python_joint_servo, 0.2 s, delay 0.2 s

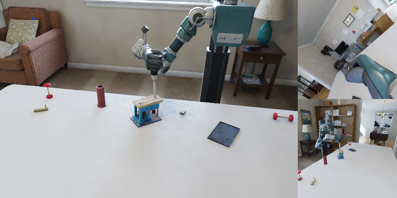R joints 5 32 29 110 92 -57 43, 523 -288 302, 36 93 -3, 93 -36 5, 0, tips 35 65 101, 21 41 65, 6 39 66, -9 33 65, -21 30 64. Torso joints 650. Base. Camera 1442 -235 662, -85 -12 -51, -15 99 1
arm.servo_j([0.089, 0.555, 0.506, 1.927, 1.609, -0.994, 0.747])
arm.gripper.move(0.000)
arm.move_thumb(0.035, 0.065, 0.101)
arm.move_index(0.021, 0.041, 0.065)
arm.move_middle(0.006, 0.039, 0.066)
arm.move_ring(-0.009, 0.033, 0.065)
arm.move_little(-0.021, 0.030, 0.064)
torso.move(0.650)
base.move(0.000, 0.000, 0.000)

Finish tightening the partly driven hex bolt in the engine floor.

arm.servo_j([0.094, 0.565, 0.464, 1.946, 1.553, -0.981, 0.765])
arm.move_thumb(0.034, 0.067, 0.101)
arm.move_index(0.021, 0.046, 0.055)
arm.move_middle(0.005, 0.044, 0.053)
arm.move_ring(-0.011, 0.040, 0.048)
arm.move_little(-0.022, 0.040, 0.048)
